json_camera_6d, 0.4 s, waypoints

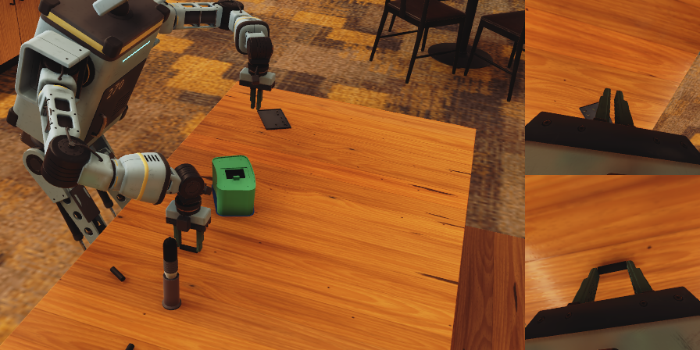R -201 189 1767, -5 83 55, 96 20 -21, 50. L -23 -238 2200, -6 83 55, -95 -22 23, 9. Base. Camera 1923, 6 -83 -55
{"right": {"position": [-0.201, 0.189, 1.767], "rotation": [0.286, -0.515, 0.808, 0.957, 0.196, -0.214], "gripper": 0.050}, "left": {"position": [-0.023, -0.238, 2.200], "rotation": [-0.313, 0.506, -0.804, -0.948, -0.219, 0.231], "gripper": 0.009}, "base": [0.000, 0.000, 0.000]}

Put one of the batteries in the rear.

{"right": {"position": [-0.201, 0.186, 1.765], "rotation": [0.291, -0.514, 0.807, 0.956, 0.197, -0.218], "gripper": 0.039}, "left": {"position": [-0.022, -0.238, 2.201], "rotation": [-0.316, 0.497, -0.808, -0.947, -0.223, 0.233], "gripper": 0.009}, "base": [0.000, 0.000, 0.000]}
